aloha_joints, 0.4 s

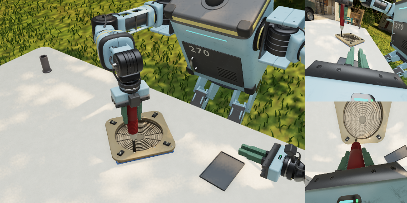R joints 124 12 -87 74 93 -95 1, 572 -41 189, 0 -1 -100, -87 49 -1, 36. L joints 117 72 -121 90 5 72 -123, 450 302 136, 0 -100 -9, -100 0 0, 13. Torso joints 373. Base. Camera 1142 477 837, -63 -48 -61, -59 81 -2
[2.043, 1.257, -2.107, 1.567, 0.088, 1.261, -2.151, 0.11, 2.161, 0.215, -1.519, 1.283, 1.618, -1.665, 0.018, 0.32, 0.373, 0.000, 0.000, 0.000]

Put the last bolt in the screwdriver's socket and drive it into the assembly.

[2.044, 1.256, -2.107, 1.565, 0.088, 1.261, -2.151, 0.11, 2.153, 0.217, -1.521, 1.286, 1.614, -1.656, 0.017, 0.23, 0.372, 0.000, 0.000, 0.000]
